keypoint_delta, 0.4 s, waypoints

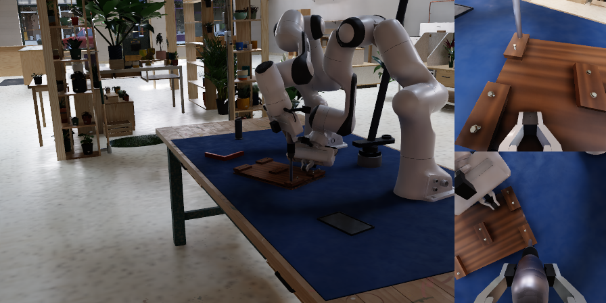R 218 411 1701, 35 93 12, 33 0 -95, 34. L 296 580 1853, -46 58 -67, -82 0 57, 0. Camera 610, -1 26 97, 100 3 0

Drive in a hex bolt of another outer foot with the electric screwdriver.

R501504500509500468487500532 L500504499498500502505500497
